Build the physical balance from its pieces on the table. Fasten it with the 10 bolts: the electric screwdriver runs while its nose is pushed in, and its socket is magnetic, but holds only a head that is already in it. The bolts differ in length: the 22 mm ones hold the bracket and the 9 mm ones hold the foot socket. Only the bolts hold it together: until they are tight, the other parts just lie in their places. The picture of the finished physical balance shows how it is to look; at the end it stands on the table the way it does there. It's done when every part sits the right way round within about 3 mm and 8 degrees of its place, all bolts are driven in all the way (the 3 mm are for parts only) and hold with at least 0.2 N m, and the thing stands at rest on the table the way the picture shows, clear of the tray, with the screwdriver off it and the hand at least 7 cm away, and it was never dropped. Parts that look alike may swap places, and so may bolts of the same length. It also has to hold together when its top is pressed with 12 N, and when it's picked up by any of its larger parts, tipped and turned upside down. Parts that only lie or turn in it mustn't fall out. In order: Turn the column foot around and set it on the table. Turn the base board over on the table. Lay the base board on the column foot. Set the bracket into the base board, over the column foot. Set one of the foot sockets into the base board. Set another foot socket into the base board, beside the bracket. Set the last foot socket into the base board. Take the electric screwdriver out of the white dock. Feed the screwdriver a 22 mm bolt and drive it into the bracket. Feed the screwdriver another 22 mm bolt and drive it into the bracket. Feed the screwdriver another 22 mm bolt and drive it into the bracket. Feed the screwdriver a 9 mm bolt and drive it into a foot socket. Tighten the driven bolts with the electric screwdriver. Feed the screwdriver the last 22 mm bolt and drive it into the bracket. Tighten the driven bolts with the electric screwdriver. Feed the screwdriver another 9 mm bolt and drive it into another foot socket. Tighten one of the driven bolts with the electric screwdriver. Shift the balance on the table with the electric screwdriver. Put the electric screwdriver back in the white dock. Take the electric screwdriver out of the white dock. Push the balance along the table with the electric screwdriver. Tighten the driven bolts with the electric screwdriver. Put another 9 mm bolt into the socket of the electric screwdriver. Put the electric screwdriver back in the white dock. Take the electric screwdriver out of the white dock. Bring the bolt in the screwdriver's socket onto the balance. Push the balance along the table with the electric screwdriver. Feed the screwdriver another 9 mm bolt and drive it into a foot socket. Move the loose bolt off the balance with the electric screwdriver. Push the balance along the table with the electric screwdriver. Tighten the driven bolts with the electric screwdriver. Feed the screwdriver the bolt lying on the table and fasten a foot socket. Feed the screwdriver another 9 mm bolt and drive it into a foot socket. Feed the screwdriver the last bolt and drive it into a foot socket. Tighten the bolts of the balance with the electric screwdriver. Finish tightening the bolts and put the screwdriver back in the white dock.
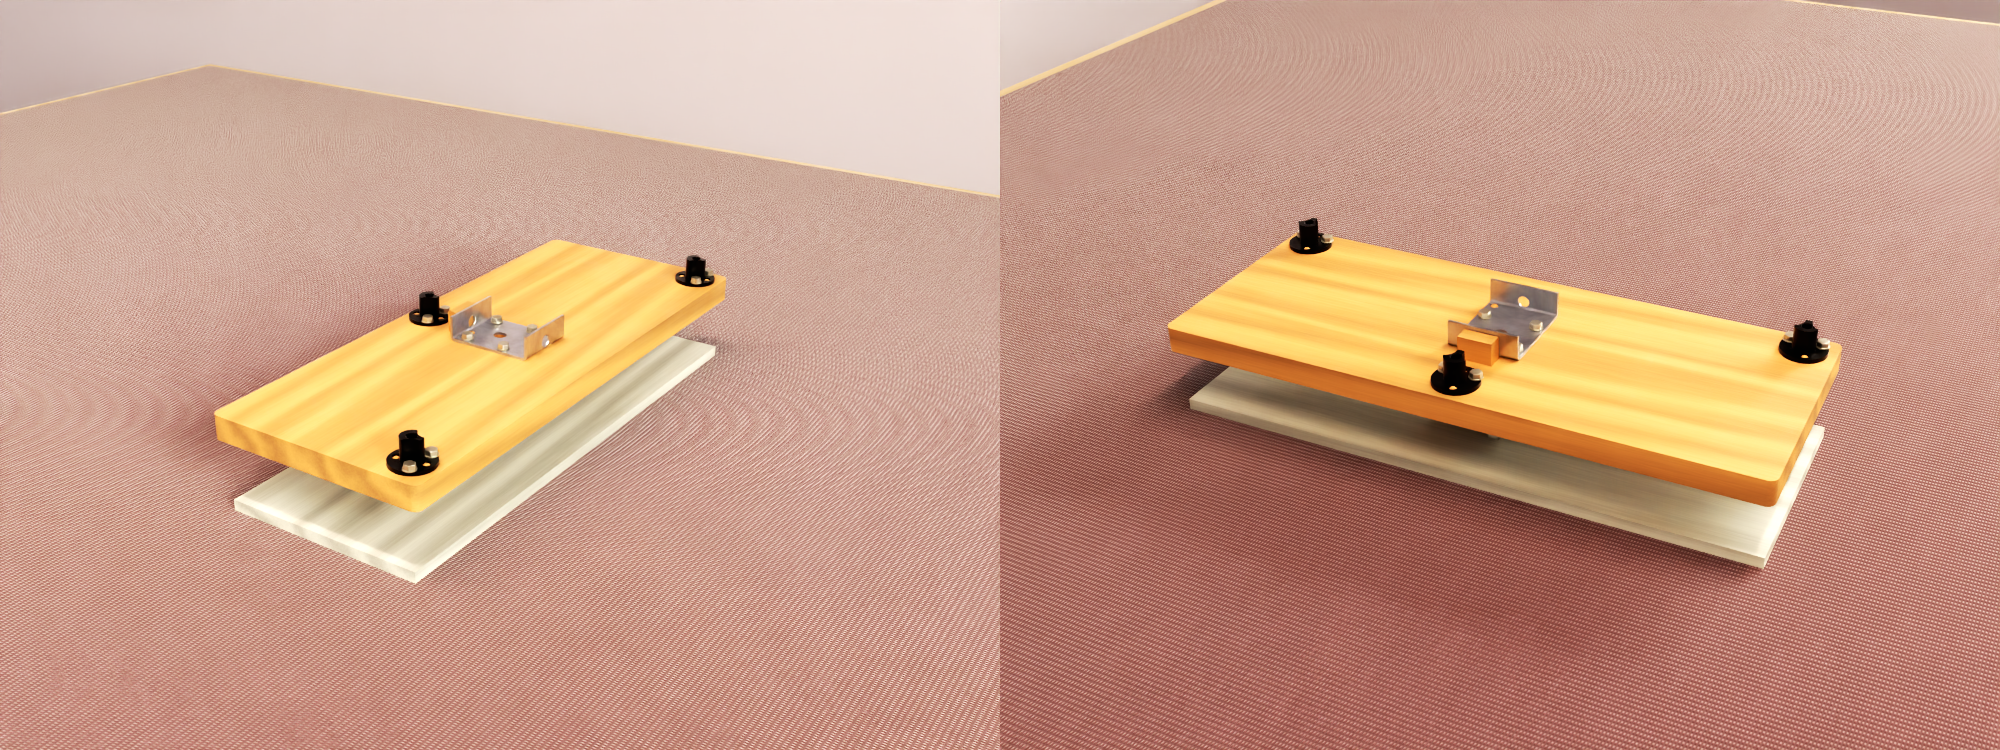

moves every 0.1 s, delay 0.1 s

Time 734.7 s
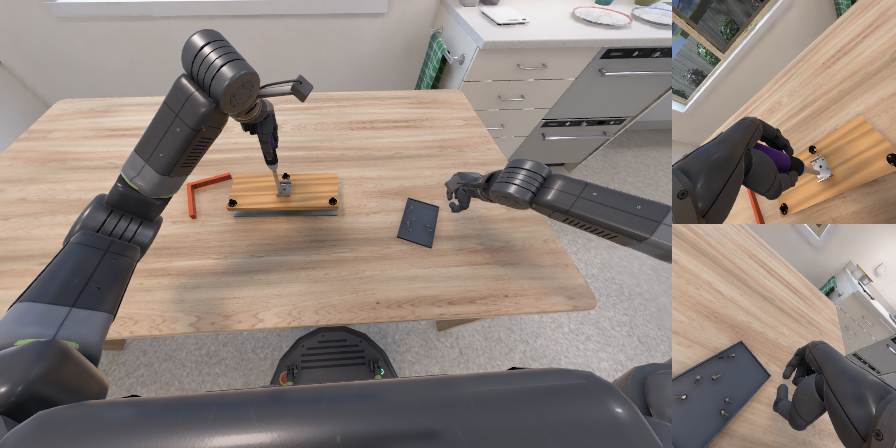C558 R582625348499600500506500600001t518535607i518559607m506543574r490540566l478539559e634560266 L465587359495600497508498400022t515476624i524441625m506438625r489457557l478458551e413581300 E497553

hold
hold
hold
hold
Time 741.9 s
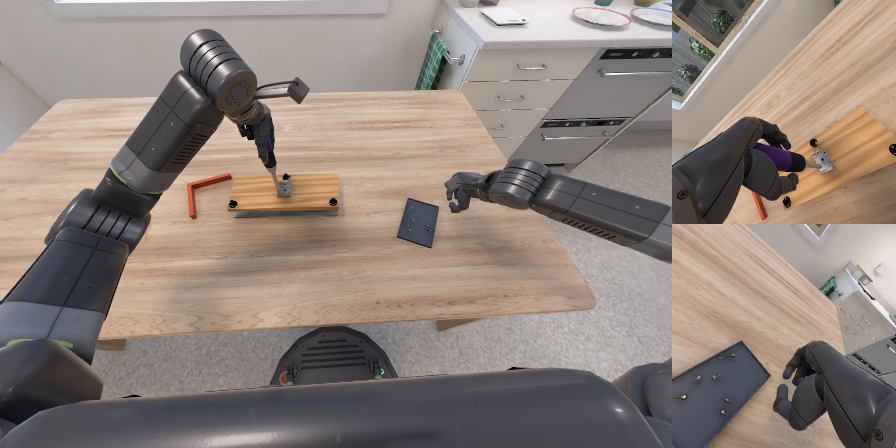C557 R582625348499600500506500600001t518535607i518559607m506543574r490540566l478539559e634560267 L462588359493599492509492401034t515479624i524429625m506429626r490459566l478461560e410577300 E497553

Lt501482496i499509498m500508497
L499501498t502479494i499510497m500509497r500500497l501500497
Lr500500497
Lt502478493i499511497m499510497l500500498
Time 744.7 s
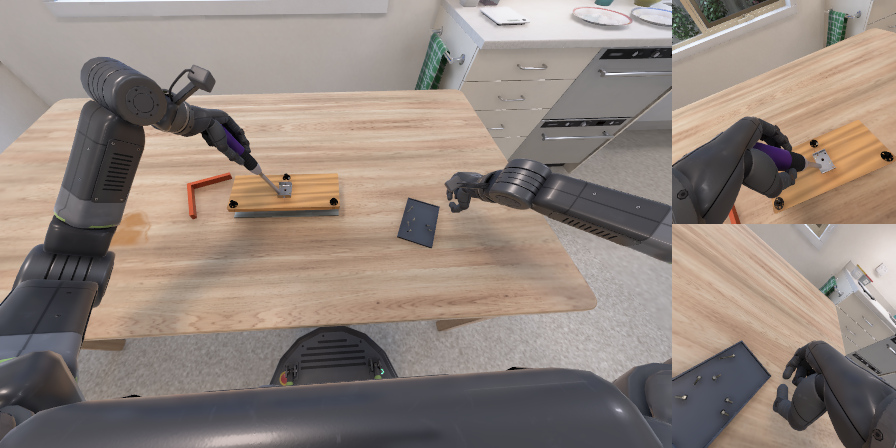C557 R582625348499600500506500600001t518535607i518559607m506543574r490540566l478539559e634560266 L447590358534594492505490401023t515473623i524434625m506435624r490457556l478459551e396588284 E497553

L498483498
L499485499
L499488500
hold
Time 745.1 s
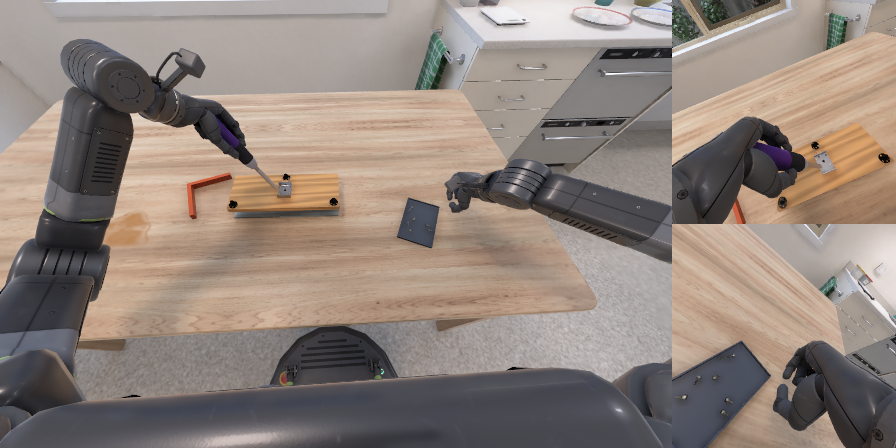C557 R582625348499600500506500600001t518535607i518559607m506543574r490540566l478539559e634560266 L446585358534594492505490401023t515473623i524434625m506435624r490457556l478459551e396586285 E497553

hold
hold
hold
hold
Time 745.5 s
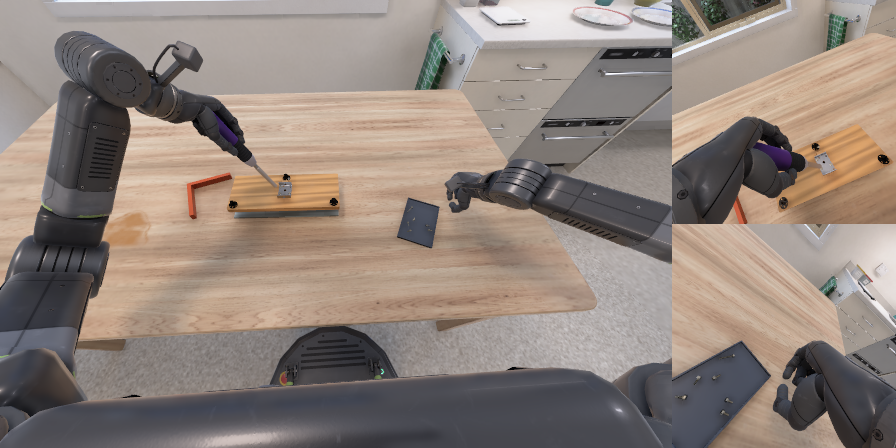C558 R582625348499600500506500600001t518535607i518559607m506543574r490540566l478539559e634560266 L446584358534594492505490401023t515473623i524434625m506435624r490457556l478459551e396585286 E497553

hold
hold
hold
hold
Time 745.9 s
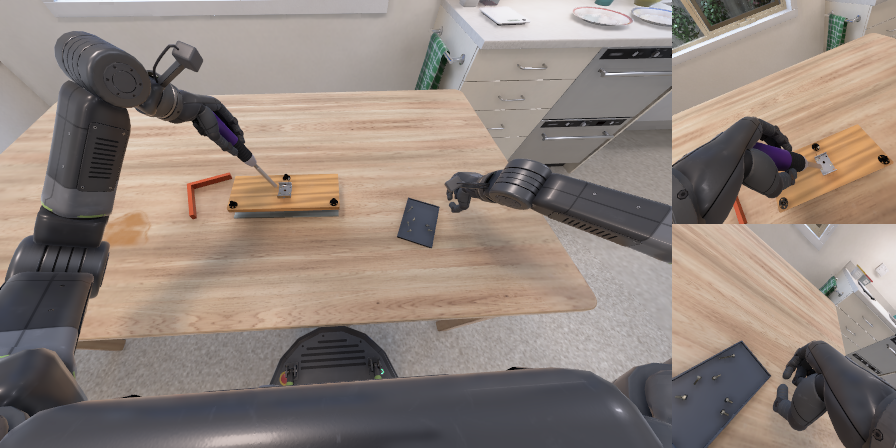C557 R582625348499600500506500600001t518535607i518559607m506543574r490540566l478539559e634560266 L446584358534594492505490401023t515473623i524434625m506435624r490457556l478459551e396585286 E497553

hold
hold
hold
hold
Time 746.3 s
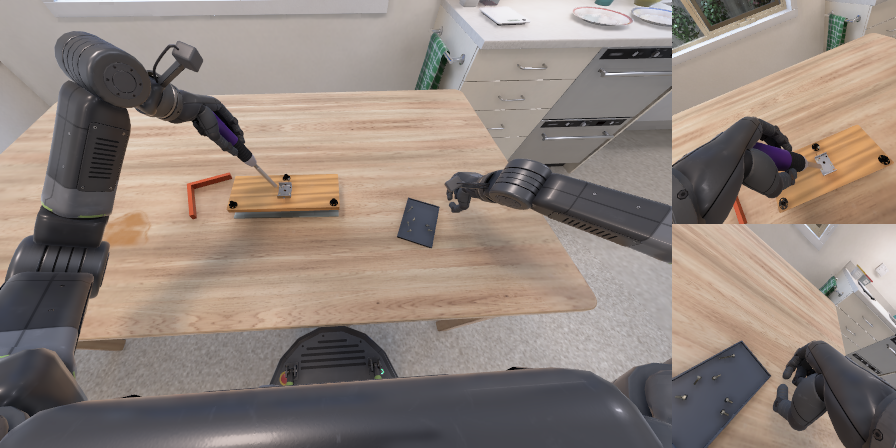C557 R582625348499600500506500600001t518535607i518559607m506543574r490540566l478539559e634560266 L446584358534594492505490401023t515473623i524434625m506435624r490457556l478459551e396585286 E497553

hold
hold
hold
hold
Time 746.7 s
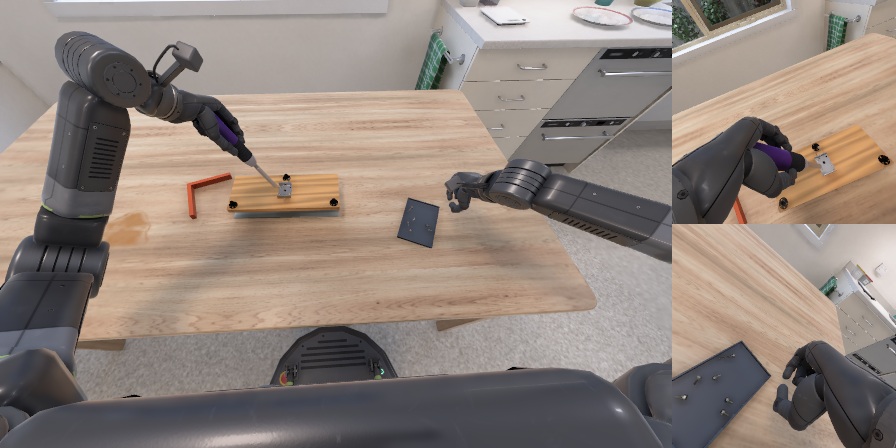C557 R582625348499600500506500600001t518535607i518559607m506543574r490540566l478539559e634560266 L446584358534594492505490401023t515473623i524434625m506435624r490457556l478459551e396585286 E497553

hold
hold
hold
Li498511497
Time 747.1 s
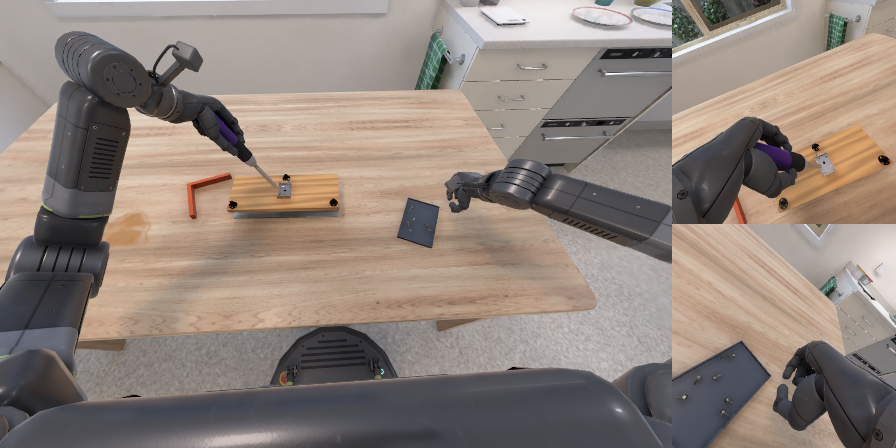C557 R582625348499600500506500600001t518535607i518559607m506543574r490540566l478539559e634560266 L446584358534594492505490401023t515473623i524434625m506435624r490457556l478459551e396585286 E497553

hold
hold
hold
hold
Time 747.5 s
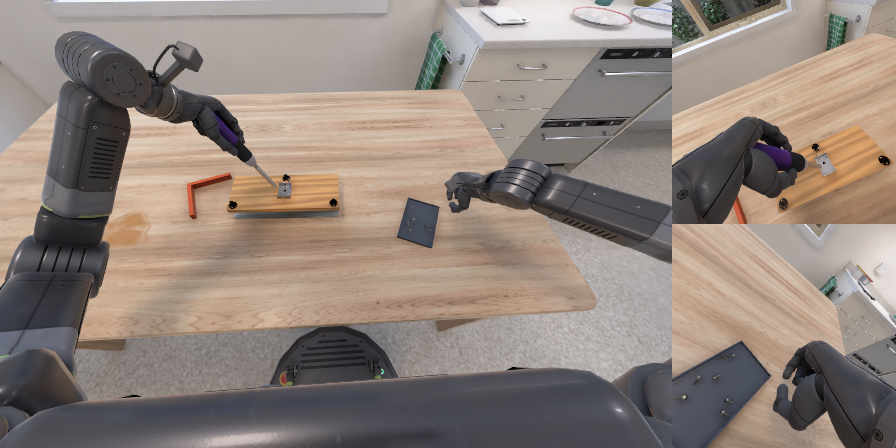C557 R582625348499600500506500600001t518535607i518559607m506543574r490540566l478539559e634560266 L446584358534594492505490401023t515473623i524434625m506435624r490457556l478459551e396585286 E497553

hold
hold
hold
hold
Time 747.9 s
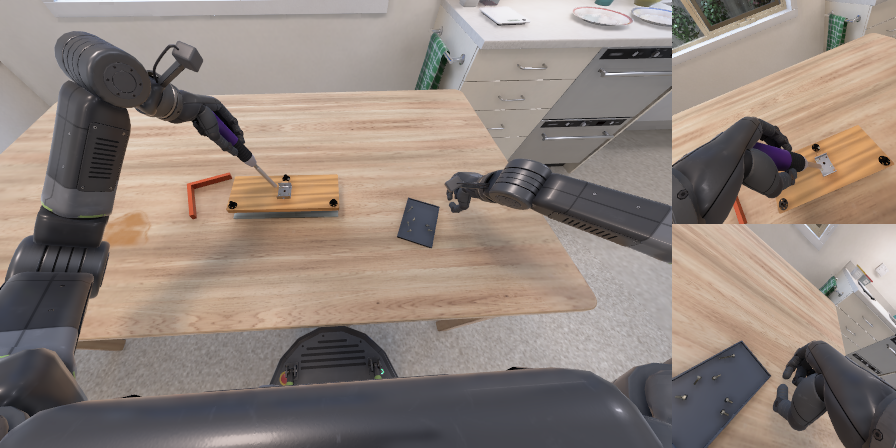C557 R582625348499600500506500600001t518535607i518559607m506543574r490540566l478539559e634560266 L446584358534594492505490401023t515473623i524434625m506435624r490457556l478459551e396585286 E497553

hold
hold
Lm500510496
hold
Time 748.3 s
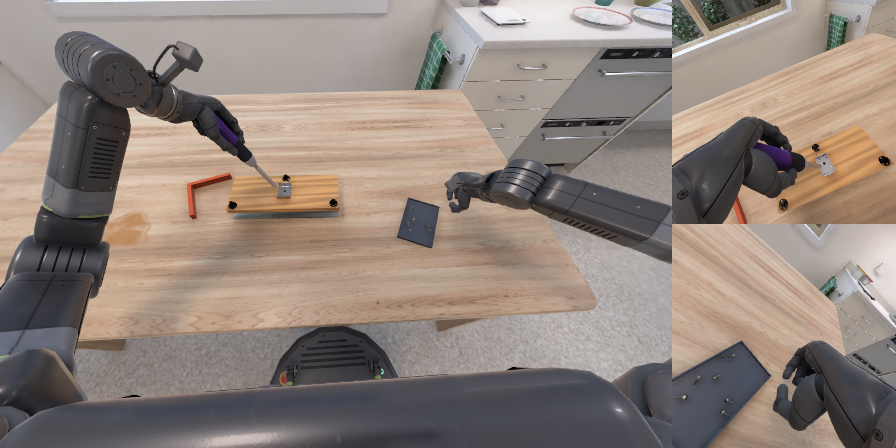C557 R582625348499600500506500600001t518535607i518559607m506543574r490540566l478539559e634560266 L446584358534594492505490401023t515473623i524434625m506435624r490457556l478459551e396585286 E497553

hold
hold
hold
hold
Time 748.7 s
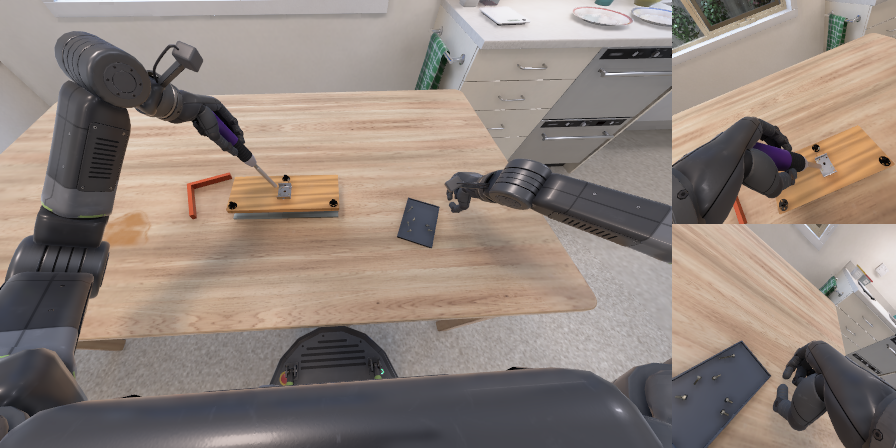C557 R582625348499600500506500600001t518535607i518559607m506543574r490540566l478539559e634560266 L446584358534594492505490401023t515473623i524435625m506435624r490457556l478459551e396585286 E497553

hold
hold
hold
hold
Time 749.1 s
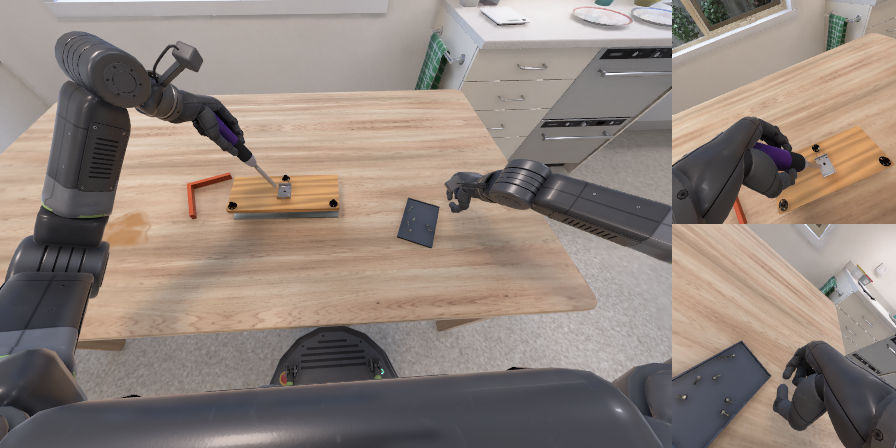C557 R582625348499600500506500600001t518535607i518559607m506543574r490540566l478539559e634560266 L446584358534594492505490401023t515473623i524435625m506435624r490457556l478459551e396585286 E497553

hold
hold
hold
hold
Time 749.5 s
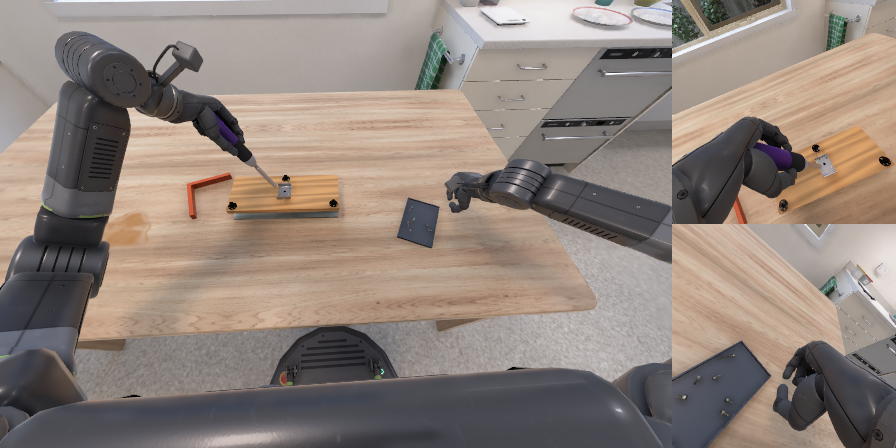C557 R582625348499600500506500600001t518535607i518559607m506543574r490540566l478539559e634560266 L446584358534594492505490401023t515473623i524435625m506435624r490457556l478459551e396585286 E497553

hold
hold
hold
hold
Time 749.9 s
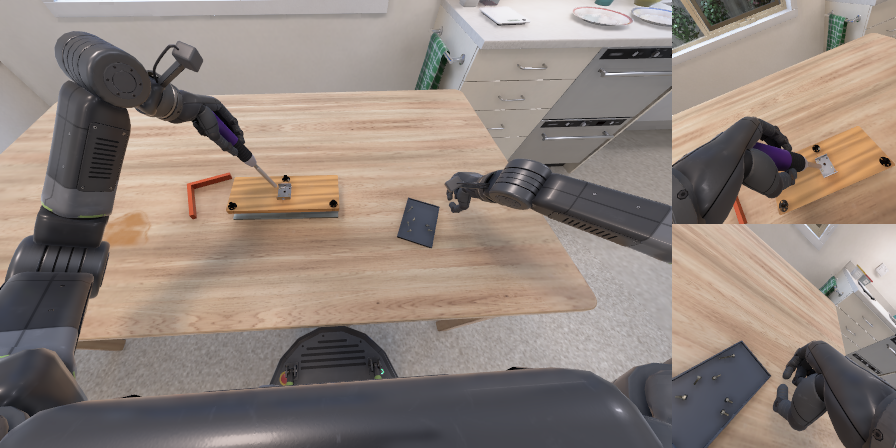C557 R582625348499600500506500600001t518535607i518559607m506543574r490540566l478539559e634560266 L446584358534594492505490401023t515473623i524435625m506435624r490457556l478459551e396585286 E497553

hold
hold
hold
hold
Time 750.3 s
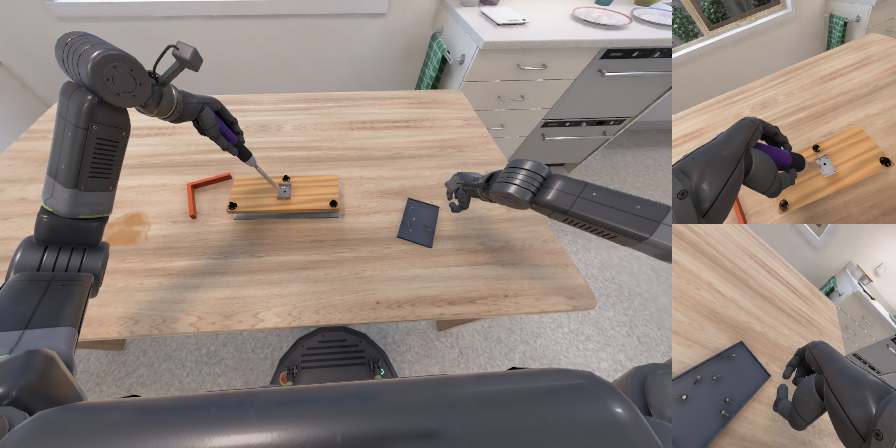C557 R582625348499600500506500600001t518535607i518559607m506543574r490540566l478539559e634560266 L446584358534594492505490401023t515473623i524435625m506435624r490457556l478459551e396585286 E497553

hold
hold
hold
hold
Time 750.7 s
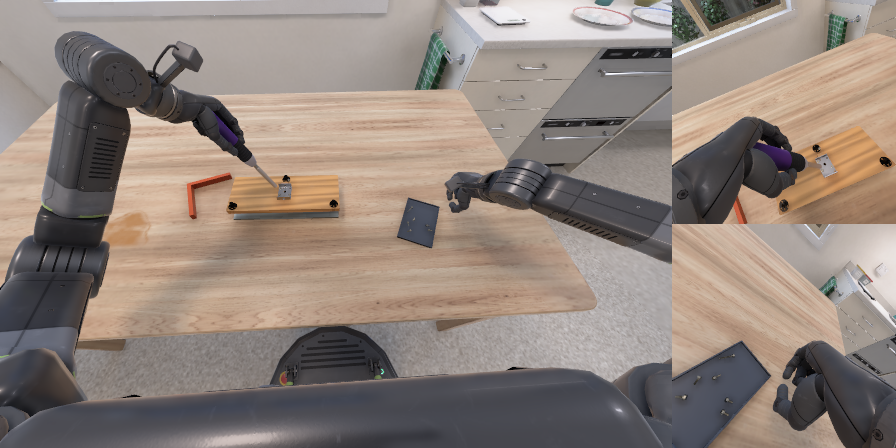C557 R582625348499600500506500600001t518535607i518559607m506543574r490540566l478539559e634560266 L446584358534594492505490401023t515473623i524435625m506435624r490457556l478459551e396585286 E497553

hold
hold
hold
L504497498500500502500
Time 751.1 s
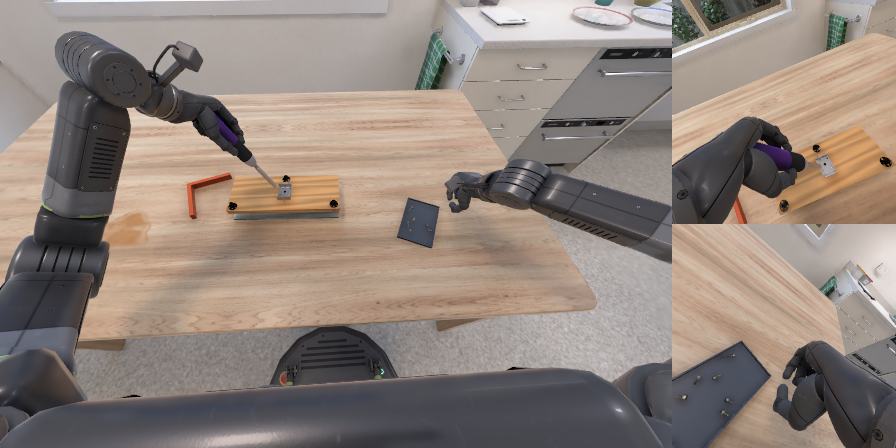C557 R582625348499600500506500600001t518535607i518559607m506543574r490540566l478539559e634560266 L446584358534594492505490401023t515473623i524435625m506435624r490457556l478459551e396585286 E497553

L509496498500501504500
L520494498501502509500
L532492497501503515500
L541492497501503519500e526478531
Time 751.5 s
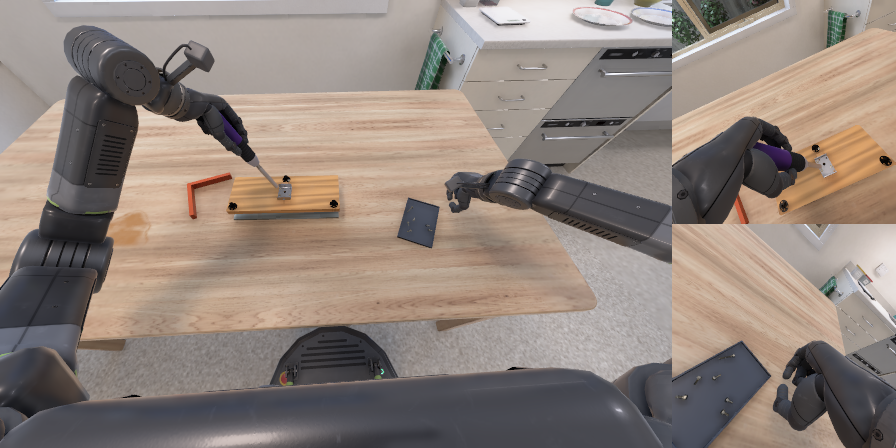C557 R582625348499600500506500600001t518535607i518559607m506543574r490540566l478539559e634560266 L452583357526596492504491400023t515473623i524435625m506435624r490457556l478459551e400582292 E497553

L546494497500503521500e528469532
L539497497500502519500e523468526
L529500497501502514500e517472519
L516503498500501508500e508482510
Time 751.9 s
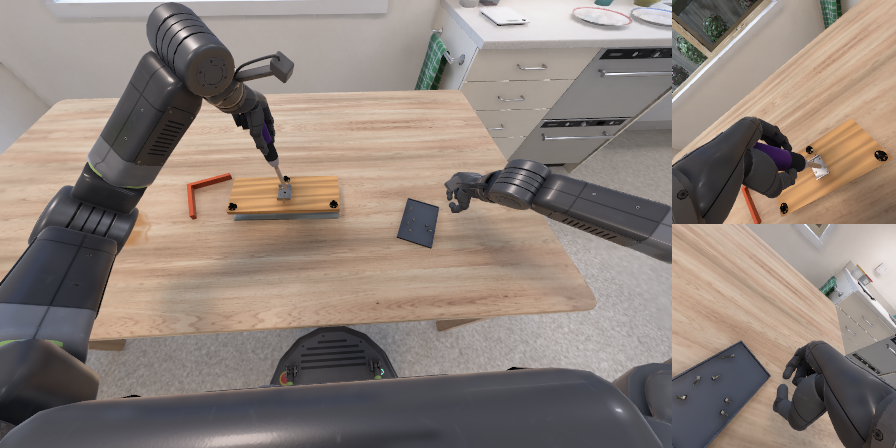C557 R582625348499600500506500600001t518535607i518559607m506543574r490540566l478539559e634560266 L466581357501600492503492400023t516473623i524434625m506435624r490457556l478459551e408573301 E497553

L506503498500501504500
L500501498e498495500
L499500498
hold
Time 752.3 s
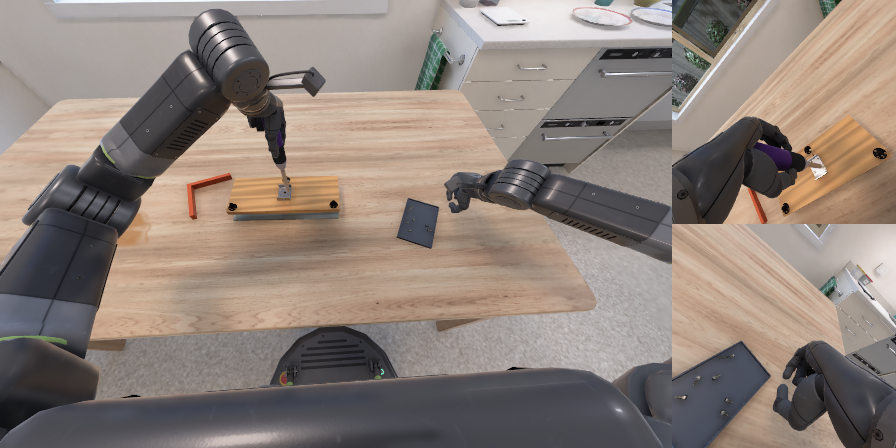C557 R582625348499600500506500600001t518535607i518559607m506543574r490540566l478539559e634560266 L470583356492599492502493400023t516473623i524434625m506435624r490457556l478459551e410568303 E497553

hold
hold
hold
L499498499
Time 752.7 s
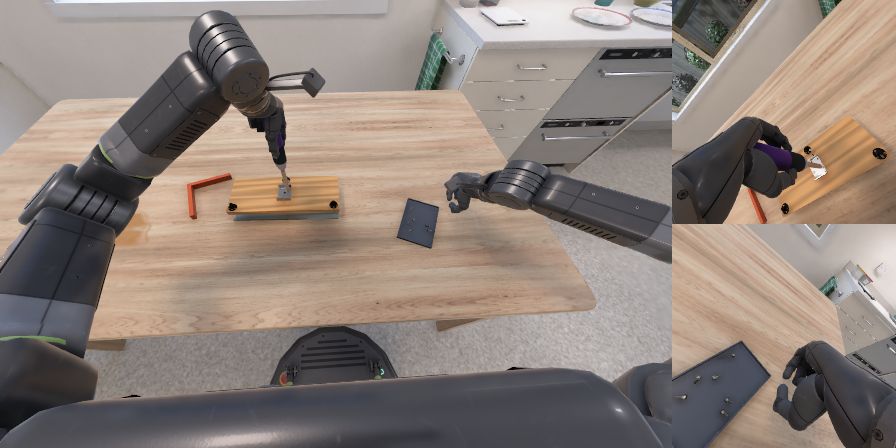C557 R582625348499600500506500600001t518535607i518559607m506543574r490540566l478539559e634560266 L470583356492599493502493400023t516473623i524434625m506435624r490457556l478459551e410568303 E497553

hold
hold
hold
hold
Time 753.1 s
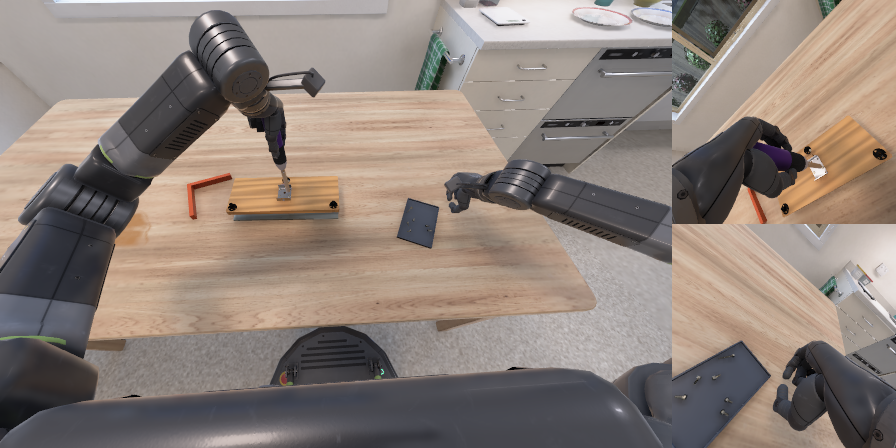C557 R582625348499600500506500600001t518535607i518559607m506543574r490540566l478539559e634560266 L470583356493599493502493400023t516473623i524434625m506435624r490457556l478459551e410568303 E497553

hold
hold
hold
hold
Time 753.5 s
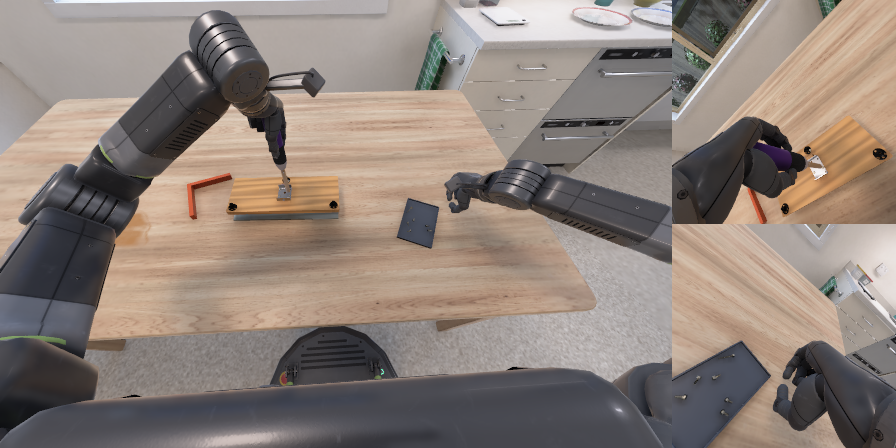C557 R582625348499600500506500600001t518535607i518559607m506543574r490540566l478539559e634560266 L470583356493599493502493400023t516473623i524434625m506435624r490457556l478459551e410568303 E497553

hold
hold
hold
hold
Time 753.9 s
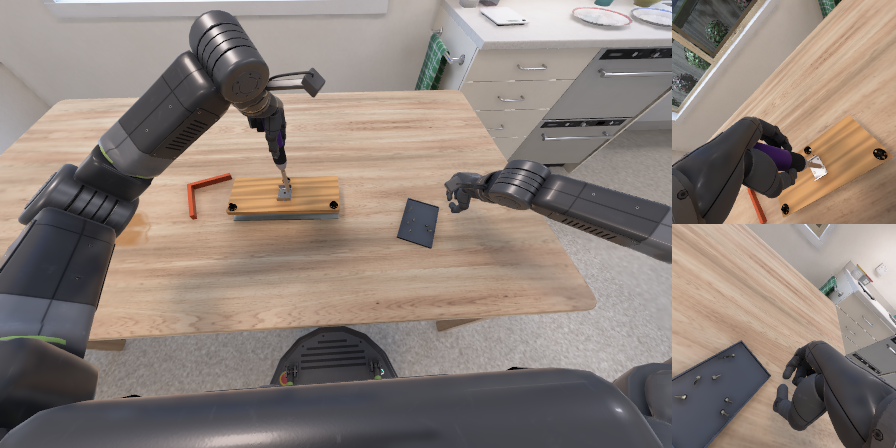C557 R582625348499600500506500600001t518535607i518559607m506543574r490540566l478539559e634560266 L470583356493599493502493400023t516473623i524434625m506435624r490457556l478459551e410568303 E497553

hold
hold
hold
hold
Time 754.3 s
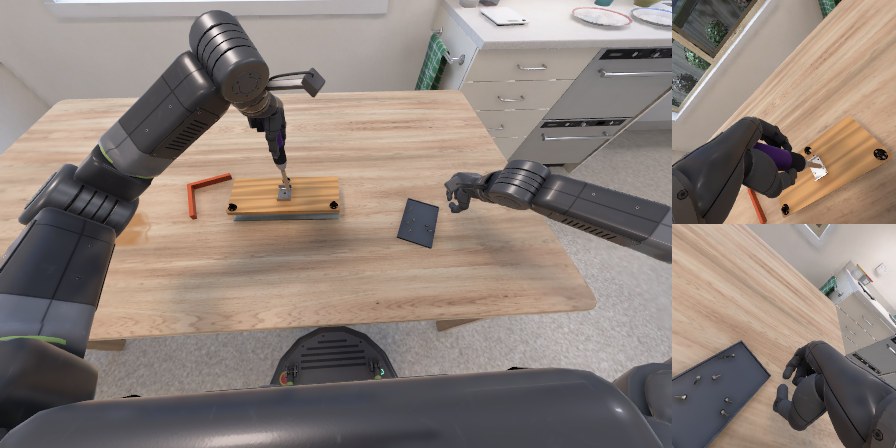C557 R582625348499600500506500600001t518535607i518559607m506543574r490540566l478539559e634560266 L470583356493599493502493400023t516473623i524434625m506435624r490457556l478459551e410568303 E497553

hold
hold
hold
hold
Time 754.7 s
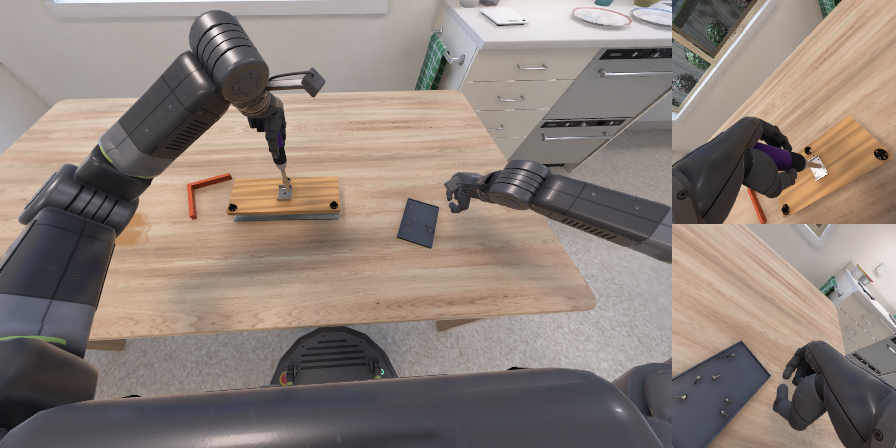C557 R582625348499600500506500600001t518535607i518559607m506543574r490540566l478539559e634560266 L470583356493599493502493400023t516473623i524434625m506435624r490457556l478459551e410568303 E497553

hold
hold
hold
hold
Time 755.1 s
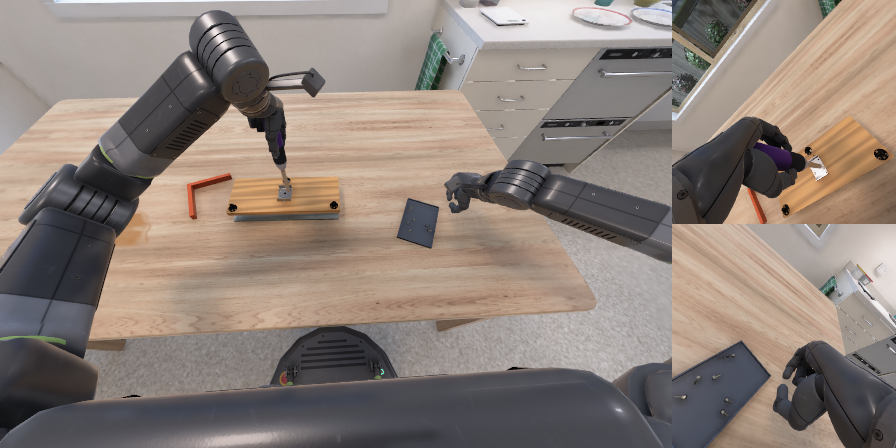C557 R582625348499600500506500600001t518535607i518559607m506543574r490540566l478539559e634560266 L470583356493599493502493400023t516473623i524434625m506435624r490457556l478459551e410568303 E497553

hold
hold
hold
hold
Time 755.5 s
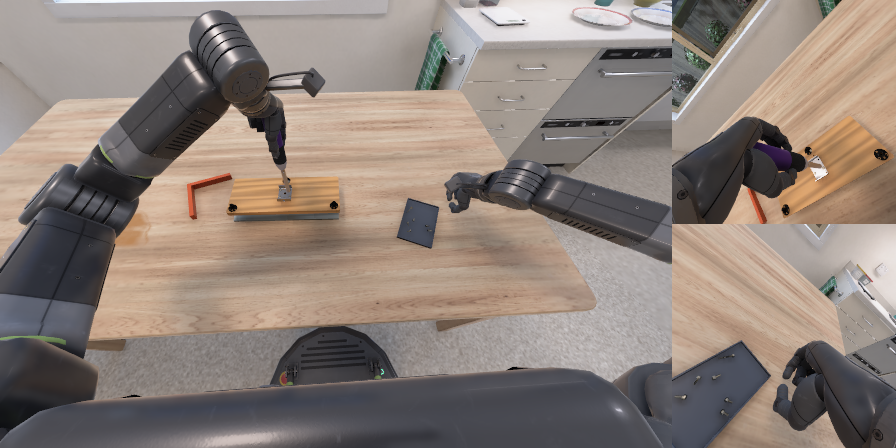C557 R582625348499600500506500600001t518535607i518559607m506543574r490540566l478539559e634560266 L470583356493599493502493400023t516473623i524434625m506435624r490457556l478459551e410568303 E497553

hold
hold
hold
L499499498
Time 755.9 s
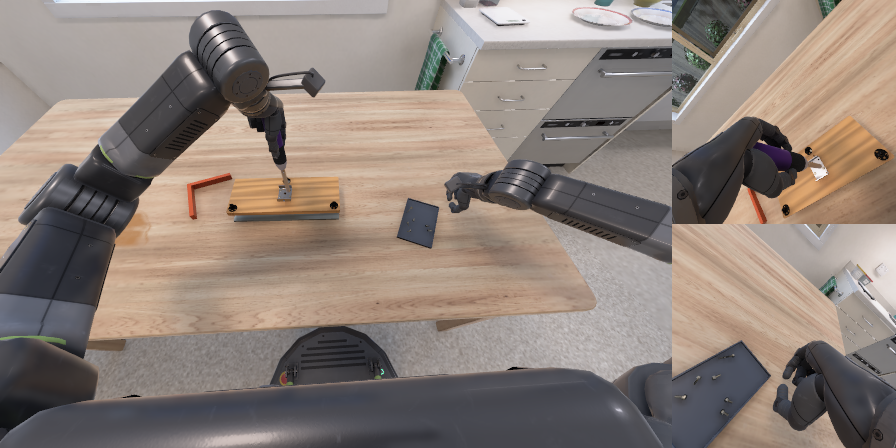C557 R582625348499600500506500600001t518535607i518559607m506543574r490540566l478539559e634560266 L470583356493599493502493400023t516473623i524434625m506435624r490457556l478459551e410568303 E497553

L499501497
L500504496
L500506495
L500506496
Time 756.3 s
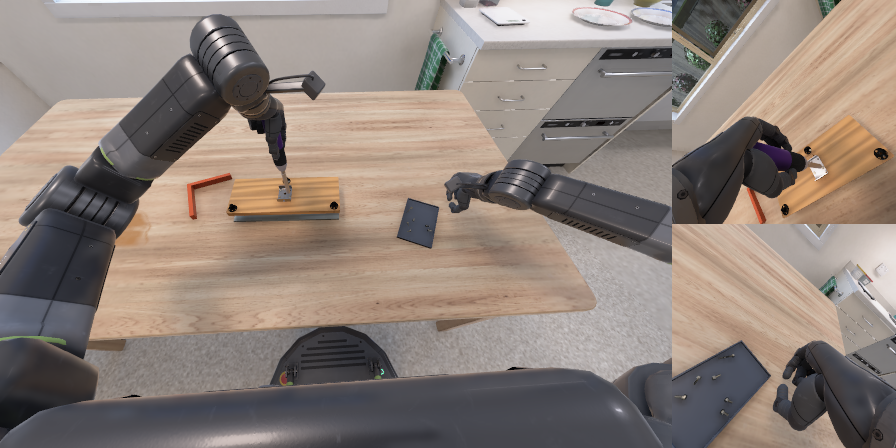C557 R582625348499600500506500600001t518535607i518559607m506543574r490540566l478539559e634560266 L470584356493599493502493400023t516473623i524434625m506435624r490457556l478459551e410569303 E497553

L499505497
L499503498
hold
L500499499
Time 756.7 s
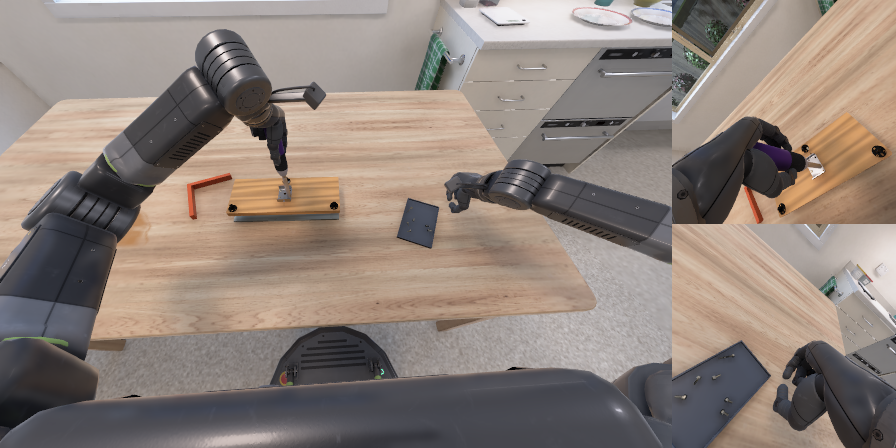C557 R582625348499600500506500600001t518535607i518559607m506543574r490540566l478539559e634560266 L470587355492599493502493400023t515473623i524435625m506435624r490457556l478459551e409570302 E497553

hold
hold
hold
hold
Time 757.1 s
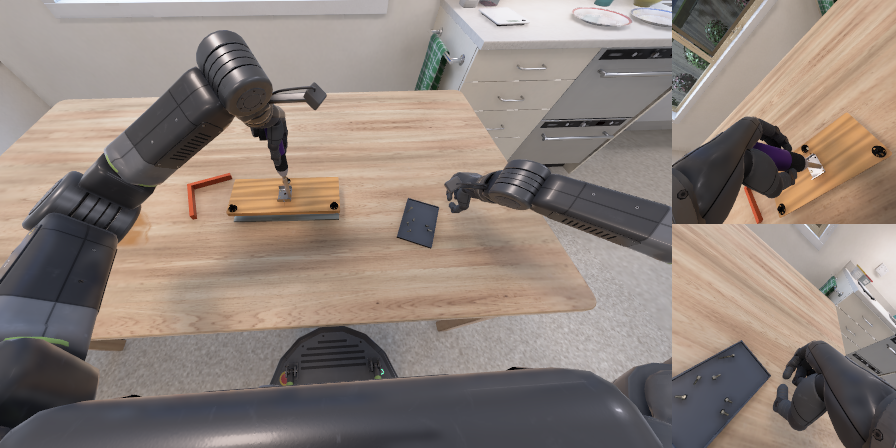C557 R582625348499600500506500600001t518535607i518559607m506543574r490540566l478539559e634560267 L470587355492599493502493400023t515473623i524435625m506435624r490457556l478459551e409570302 E497553

L499500499t502477493
L499503499t503471489i497514495m500513494
L499508499i497515495
L499511499
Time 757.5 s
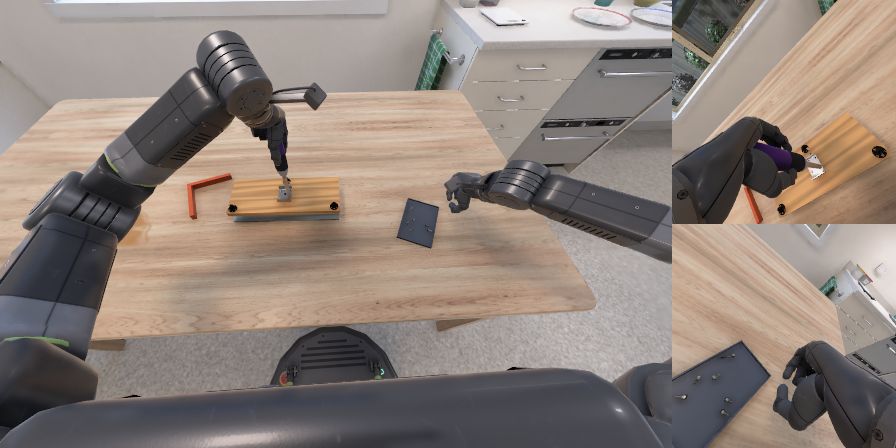C557 R582625348499600500506500600001t518535607i518559607m506543574r490540566l478539559e634560267 L470587355492599493502493400023t515473623i523435625m506435624r490457556l478459551e409571302 E497553

L498512499
Lt503470489i499514495
L499508498t499470489
Lt491472489
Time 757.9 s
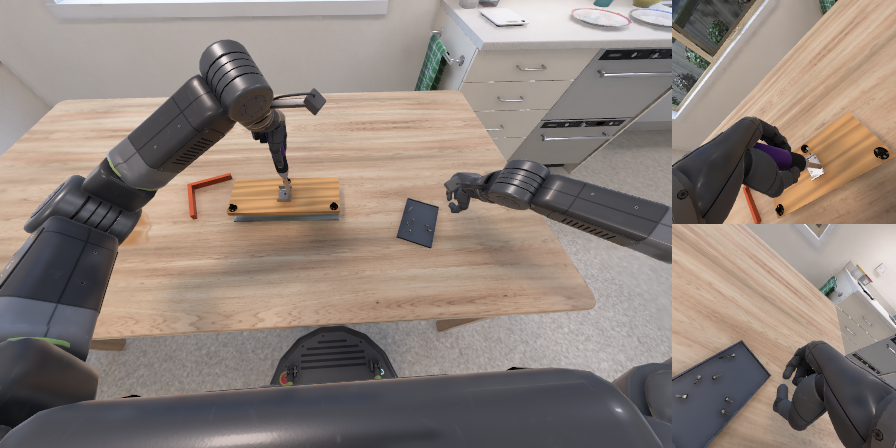C557 R582625349499600500506500600001t518535607i518559607m506543574r490540566l478539559e634560267 L470589356493600493503494400019t527470623i522435625m506436624r490457556l478459551e409572302 E497553

Lt484478491i499514495m500513494
Lt481483493i499515495m499517493
Lt479484494
L496508497t479483493i498513496
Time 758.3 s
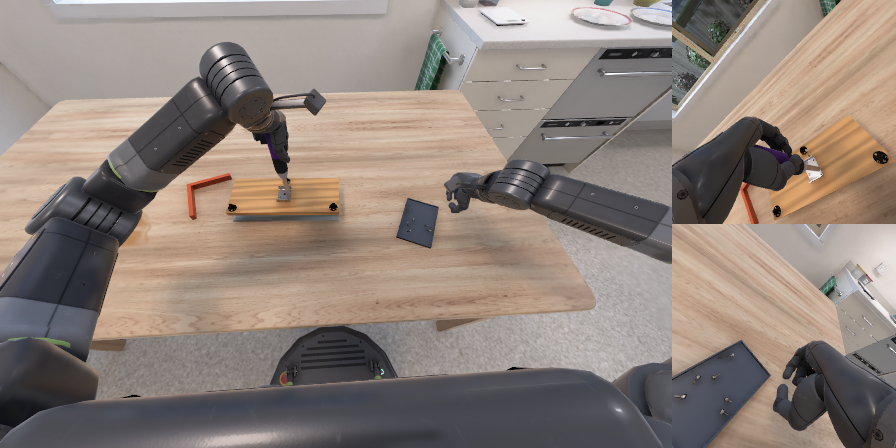C557 R582625348499600500506500600001t518535607i518559607m506543574r490540566l478539559e633560267 L470590356494600494503494400007t531461620i523439623m506437623r489458556l478459551e408572302 E497553

L496509497t478482492m500517492
L496510497t490480491m500514495
Li498511496
L496511497
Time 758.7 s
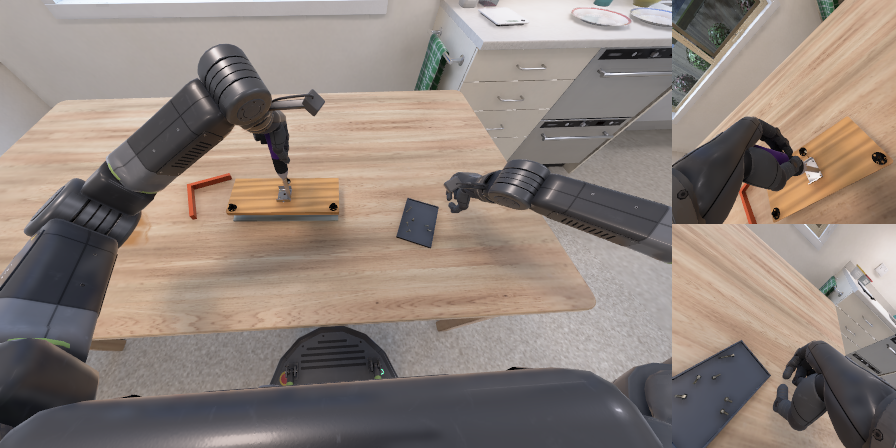C557 R582625348499600500506500600001t518535607i518559607m506543574r490540566l478539559e633560267 L471590356495600495502495400007t530461621i523441624m506438624r489458556l478459551e408573301 E497553

hold
hold
hold
hold
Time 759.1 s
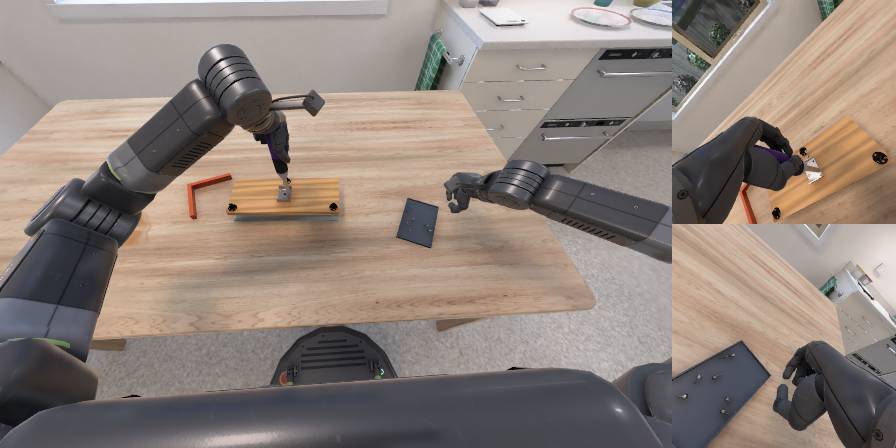C557 R582625348499600500506500600001t518535607i518559607m506543574r490540566l478539559e633560267 L471590356495600495502495400006t531461620i523441624m506438624r489458556l478459551e408573302 E497553

hold
hold
hold
hold
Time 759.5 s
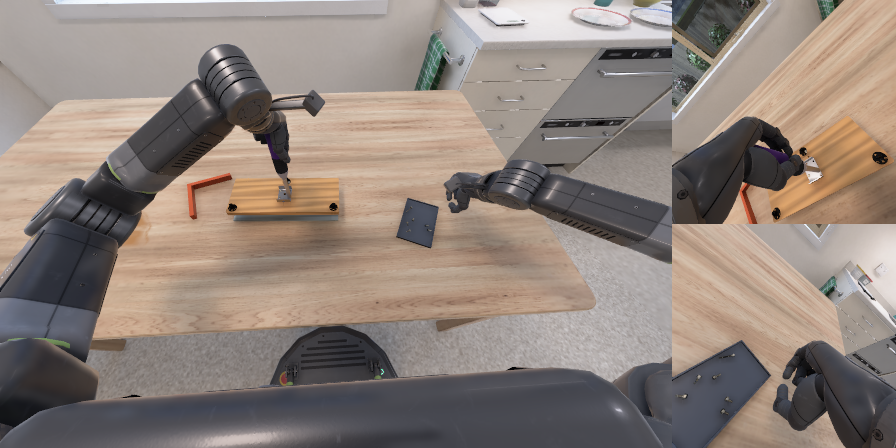C557 R582625348499600500506500600001t518535607i518559607m506543574r490540566l478539559e633560267 L471590356495600495502495400005t531460620i523441624m506438624r489458556l478459551e408573301 E497553

L496510497t488483493i498510496m500513494e507515499
L496507497t488485494i498509497m500512495
L496503497t488486495
L496501497t488487495m500511496
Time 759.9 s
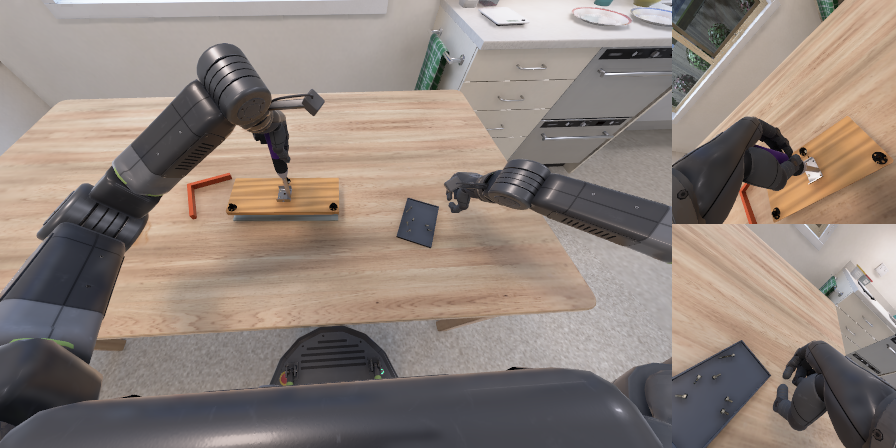C557 R582625348499600500506500600001t518535607i518559607m506543574r490540566l478539559e633560267 L470589356495600495502495400005t531460620i523441624m506438624r489458556l478459551e410576301 E497553

L496500497i499509497
Lt487488496
hold
Li498508497
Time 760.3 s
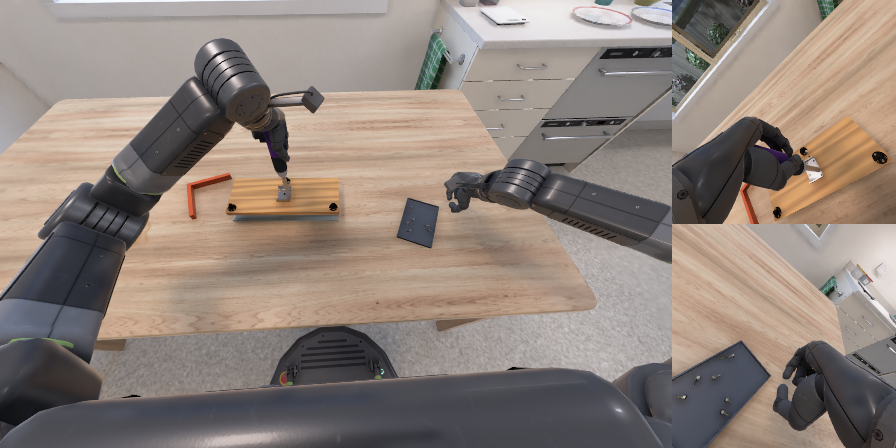C557 R582625348499600500506500600001t518535607i518559607m506543574r490540566l478539559e633560267 L470589355495600495502495400006t531460620i524441624m506438624r489458556l478459551e410575301 E497553

hold
hold
hold
hold
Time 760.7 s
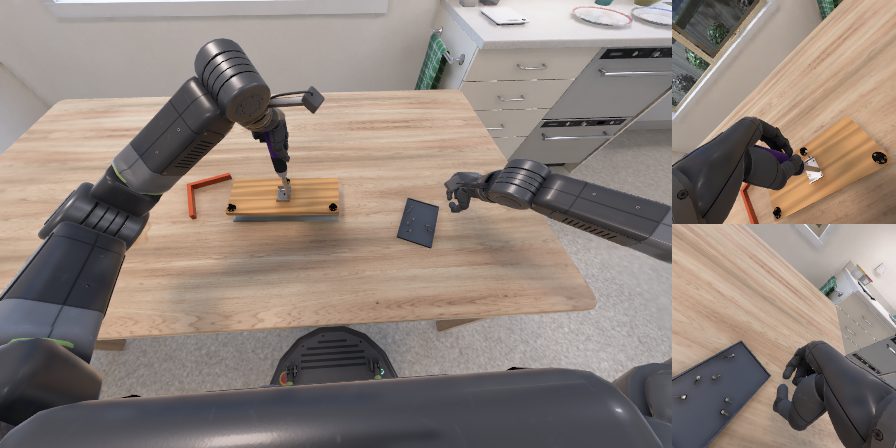C557 R582625348499600500506500600001t518535607i518559607m506543574r490540566l478539559e633560266 L470589355495600495502495400006t531460620i524441624m506437624r489458556l478459551e410575301 E497553

hold
hold
hold
Lt487489496
